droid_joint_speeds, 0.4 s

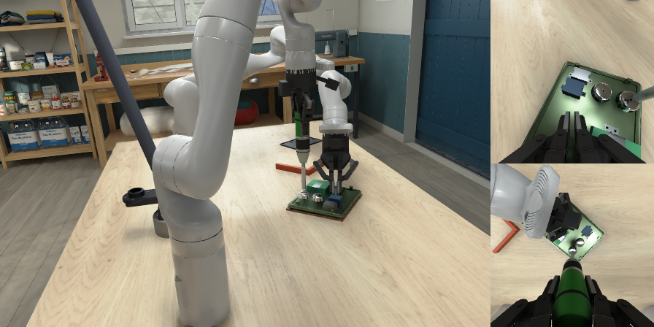R joints 39 27 -17 88 8 66 -58, 357 34 988, 1 1 -100, 0 -100 -1, 37. L joints -23 75 -70 101 46 42 55, 451 40 802, -20 -56 -81, -94 34 0, 6. Camera 71 -945 1265, 12 93 -34, 99 -16 -7

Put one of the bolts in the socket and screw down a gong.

[0.00, 0.01, 0.00, 0.02, 0.00, -0.03, 0.00, 0.67, 0.00, 0.00, 0.00, 0.00, 0.00, 0.00, 0.00, 0.91]
